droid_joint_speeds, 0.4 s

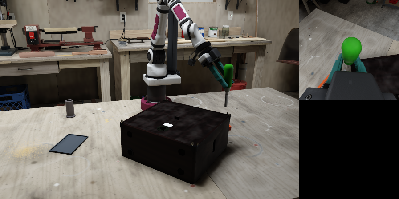R joints -7 12 112 43 32 -68, 465 144 264, 52 43 -74, 48 -86 -16, 29. Camera 1333 -389 553, -91 24 -34, 26 97 0

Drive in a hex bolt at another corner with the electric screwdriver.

[-0.05, 0.05, 0.04, 0.42, -0.18, -0.74, 1.00]
